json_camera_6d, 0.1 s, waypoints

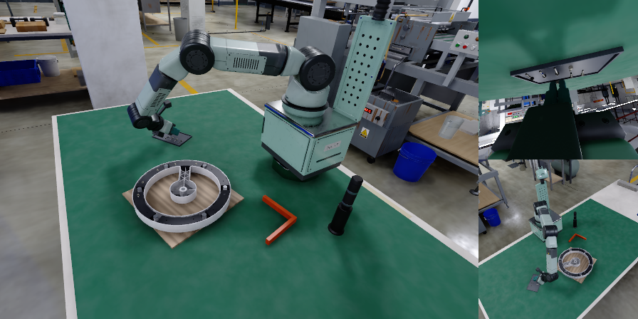R -282 -123 1141, 34 16 93, -86 -34 37, 6. Camera 616, 6 -81 -58
{"arm": {"position": [-0.282, -0.123, 1.141], "rotation": [-0.374, 0.927, -0.022, -0.863, -0.339, 0.373], "gripper": 0.006}}

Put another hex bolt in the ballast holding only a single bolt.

{"arm": {"position": [-0.277, -0.107, 1.086], "rotation": [-0.423, 0.889, -0.175, -0.864, -0.337, 0.374], "gripper": 0.000}}
